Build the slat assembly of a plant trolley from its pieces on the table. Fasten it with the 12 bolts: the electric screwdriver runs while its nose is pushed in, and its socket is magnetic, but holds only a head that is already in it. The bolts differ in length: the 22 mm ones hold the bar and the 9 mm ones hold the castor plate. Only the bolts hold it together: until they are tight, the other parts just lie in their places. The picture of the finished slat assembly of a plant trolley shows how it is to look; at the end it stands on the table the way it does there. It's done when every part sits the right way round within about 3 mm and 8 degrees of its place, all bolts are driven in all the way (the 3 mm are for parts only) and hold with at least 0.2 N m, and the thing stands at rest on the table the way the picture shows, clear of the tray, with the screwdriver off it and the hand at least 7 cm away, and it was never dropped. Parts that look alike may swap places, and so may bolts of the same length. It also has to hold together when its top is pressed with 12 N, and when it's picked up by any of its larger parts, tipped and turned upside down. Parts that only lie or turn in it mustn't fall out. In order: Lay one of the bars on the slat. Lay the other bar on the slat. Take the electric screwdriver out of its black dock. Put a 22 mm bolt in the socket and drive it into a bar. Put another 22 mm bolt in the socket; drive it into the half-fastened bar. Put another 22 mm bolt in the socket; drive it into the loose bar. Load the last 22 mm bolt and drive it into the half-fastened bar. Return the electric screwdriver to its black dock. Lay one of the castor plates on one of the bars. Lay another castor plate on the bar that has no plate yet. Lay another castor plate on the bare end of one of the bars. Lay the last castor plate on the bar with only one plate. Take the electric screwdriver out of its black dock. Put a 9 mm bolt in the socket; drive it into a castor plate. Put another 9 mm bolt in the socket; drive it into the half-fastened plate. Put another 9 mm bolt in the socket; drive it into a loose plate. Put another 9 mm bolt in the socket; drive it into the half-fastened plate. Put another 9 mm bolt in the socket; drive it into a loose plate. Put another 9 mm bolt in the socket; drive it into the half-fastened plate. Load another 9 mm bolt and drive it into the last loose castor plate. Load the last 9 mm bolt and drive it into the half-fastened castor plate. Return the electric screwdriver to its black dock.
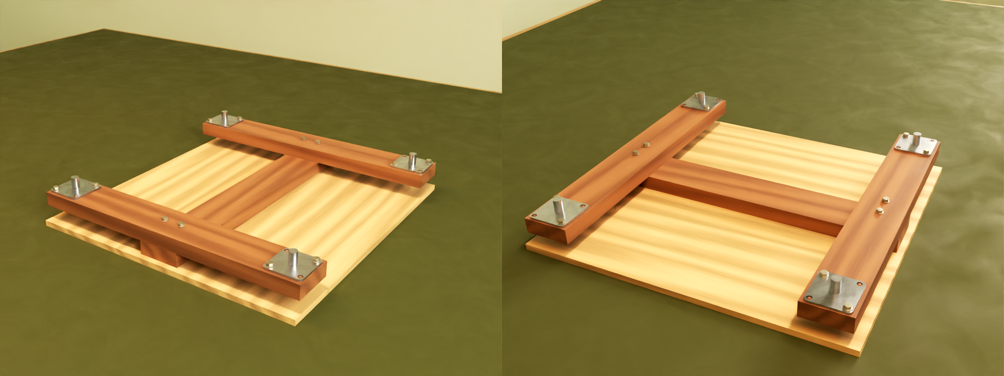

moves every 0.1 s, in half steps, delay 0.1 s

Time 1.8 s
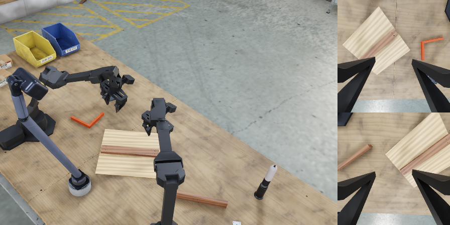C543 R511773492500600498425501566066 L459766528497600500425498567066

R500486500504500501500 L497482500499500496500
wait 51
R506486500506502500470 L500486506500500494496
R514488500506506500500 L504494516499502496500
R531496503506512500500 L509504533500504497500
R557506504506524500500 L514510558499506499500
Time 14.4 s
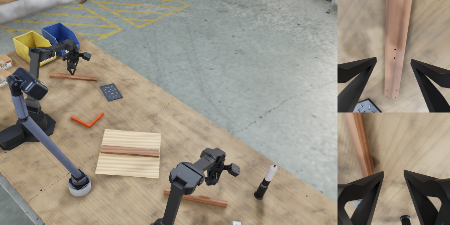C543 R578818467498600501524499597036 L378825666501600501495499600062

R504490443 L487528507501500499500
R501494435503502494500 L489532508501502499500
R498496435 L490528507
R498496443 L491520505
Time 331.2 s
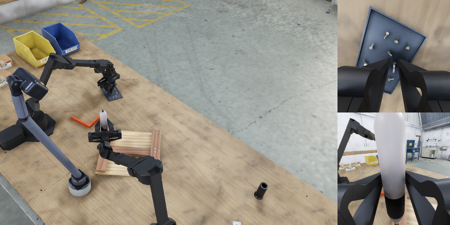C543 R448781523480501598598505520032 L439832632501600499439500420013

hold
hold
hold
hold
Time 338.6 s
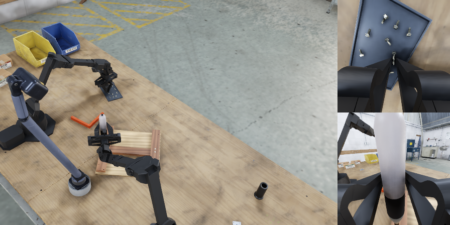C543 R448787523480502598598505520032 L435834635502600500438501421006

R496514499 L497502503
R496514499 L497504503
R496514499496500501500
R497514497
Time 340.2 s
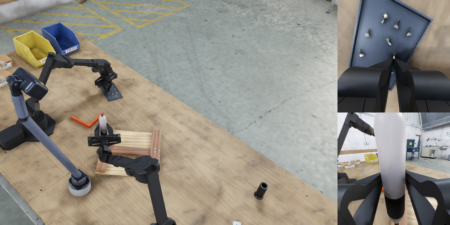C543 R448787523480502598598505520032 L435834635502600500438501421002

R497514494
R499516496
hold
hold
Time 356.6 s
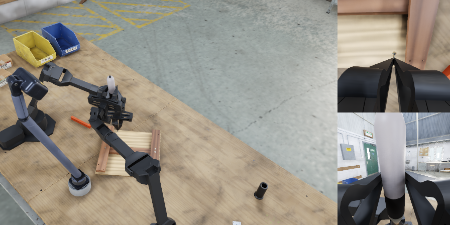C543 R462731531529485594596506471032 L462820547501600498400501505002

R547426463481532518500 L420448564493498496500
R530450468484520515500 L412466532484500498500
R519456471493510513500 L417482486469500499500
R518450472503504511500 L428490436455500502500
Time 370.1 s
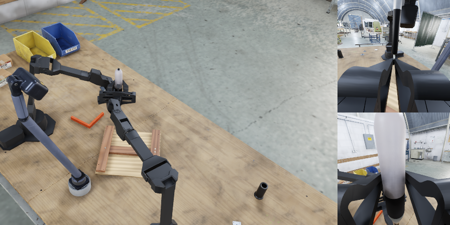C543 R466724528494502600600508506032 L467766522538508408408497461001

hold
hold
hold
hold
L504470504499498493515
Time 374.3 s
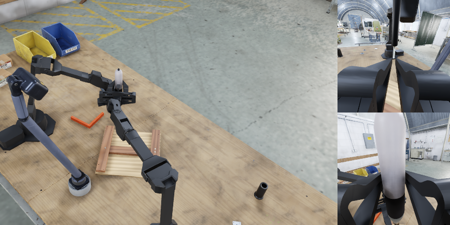C543 R466724528494503600600508506032 L466769522538509408408497461005

hold
hold
hold
hold
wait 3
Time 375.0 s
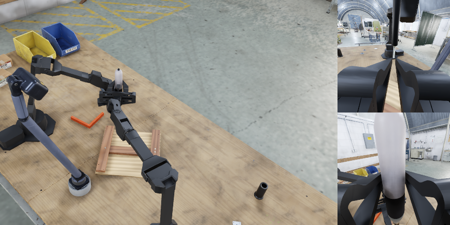C543 R466724528494503600600508506032 L466769522538509408408497461005

hold
hold
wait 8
L500486503499498496508
L497482506500498494500
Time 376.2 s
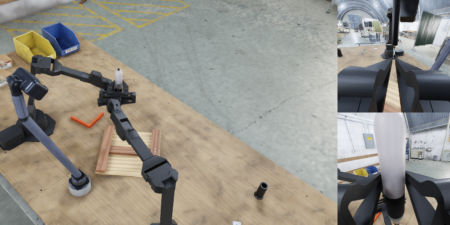C543 R466724528494503600600508506032 L466769522538509408408497461005

R506450486 L491476511502500493500
L487472521
R507452487 L482472531
L476472548
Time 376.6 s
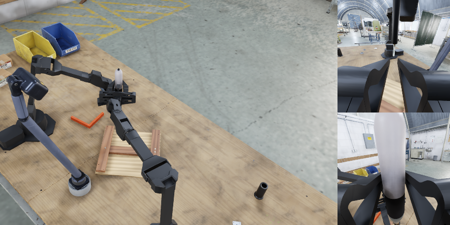C543 R466724528494503600600508506032 L466770524538509408408497462013

R507456487508500503500 L469476560504500490500
R503468492506500503500 L458484571514502486500
R499482496504500501500 L448494575527504479500
R494496500 L428510575549510473500
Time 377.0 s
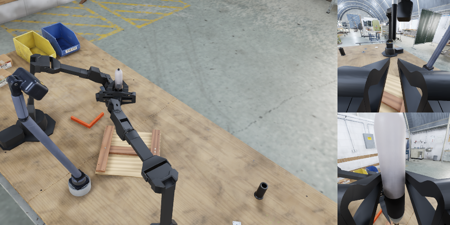C543 R466724528494503600600508506032 L462770533537512408407501462013

R490512504506500500500 L411526572566516467500
R486534505507502499500 L398540570583526462500
R480554505 L393548570593532461500
R473570507509498497500 L390554576597538465500
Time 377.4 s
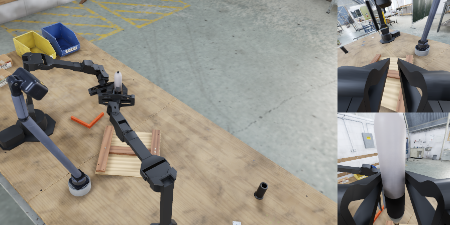C543 R465731530495503600600509504032 L449777544533538413407528477013

R466580505511496497500 L391552583597540468500
R460584502511492497500 L395548596592544475500
R455586499511488495500 L396540606589546480500
R451582495510484496500 L397530613585548487500
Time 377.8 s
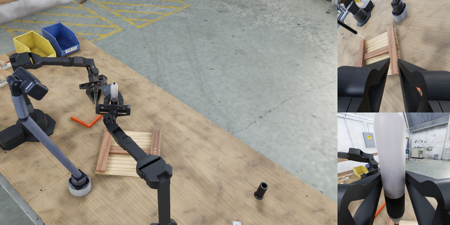C543 R460748532494502600599509506032 L432787557523573436413545520013

R449578491509482497500 L396522617584548492500
R452568485509484497500 L393512617579548499500
R459556481508486500500 L395506615575546503500
R468542481508490500500 L402498603565542507500
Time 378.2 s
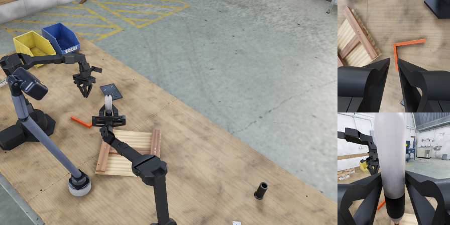C543 R453766531485501599599508515032 L415792575513594469426530560013

R475530485 L414492586556536510500
R483516488 L434488561542526509500
R489504491 L453486540528518506500
R492494494 L471486522517510503500
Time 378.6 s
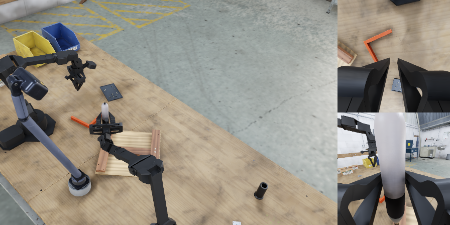C543 R449776529482501598598508518032 L402792589503600496440504580013

R494488494
R494482494 L496492504
R497478494 L501494501
hold
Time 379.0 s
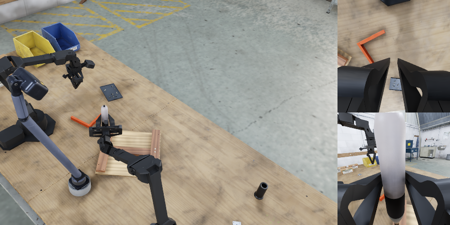C543 R449778529482501598598507518032 L400791590501600499441501581013

hold
hold
hold
hold
hold
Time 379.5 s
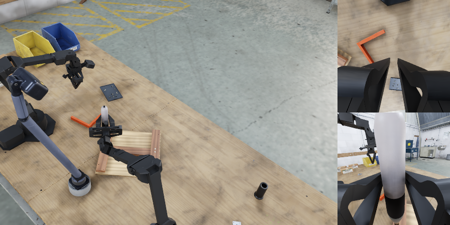C543 R449779529482501598598507518032 L400791590502600500441501581013

hold
hold
hold
hold
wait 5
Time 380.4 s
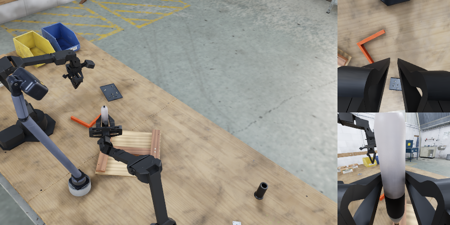C543 R449779529482501598598507518032 L400791590502600500441501581013

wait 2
R496470496
hold
R496472496
R496474496
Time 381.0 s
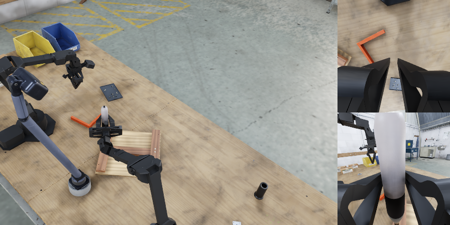C543 R449779529482501598598507518032 L400791590502600499441501581013

R496476496
R494478494
R496480493
R496480493
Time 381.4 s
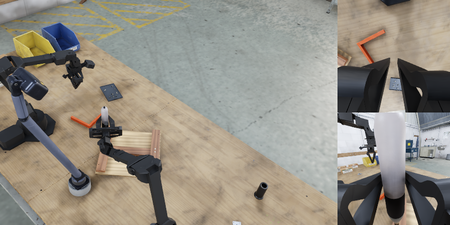C543 R449780528482501598598507518032 L400791590502600499441501581013

R496478493
R496474493
hold
hold
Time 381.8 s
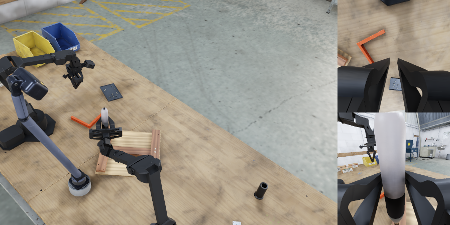C543 R449781528482501598598507518032 L400792590502600499441501581013

hold
hold
hold
hold
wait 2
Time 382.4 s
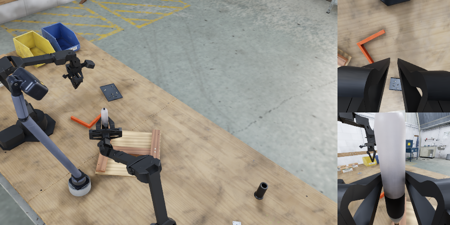C543 R449781528482501598598507518032 L400792590502600499441501581013

hold
hold
hold
hold
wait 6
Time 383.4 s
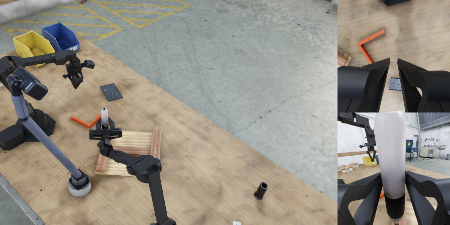C543 R449781528482501598598507518032 L400792590501600499441501581013

R494470497
hold
R492472497
R492474497
R490474498
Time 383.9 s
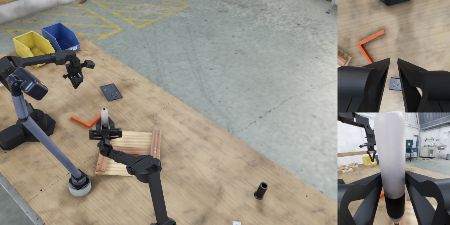C543 R449782527482501598598507518032 L400792590501600499441501581013

hold
R493472498
R493474498
R494476497
